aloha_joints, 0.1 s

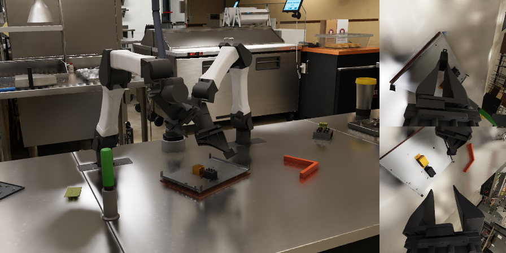R joints 15 22 71 75 50 18, 382 -88 952, -2 66 -76, -3 75 66, 46. L joints 62 6 121 36 125 -57, 318 83 839, 62 5 -78, 73 -42 54, 14. Camera 1538 -589 1307, -89 38 -26, 40 92 -2
[1.088, 0.100, 2.108, 0.636, 2.179, -0.994, 0.19, 0.269, 0.388, 1.247, 1.302, 0.881, 0.308, 0.62]

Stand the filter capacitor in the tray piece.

[0.976, 0.156, 1.966, 0.749, 2.000, -0.874, 0.15, 0.186, 0.336, 1.292, 1.289, 0.958, 0.240, 0.62]
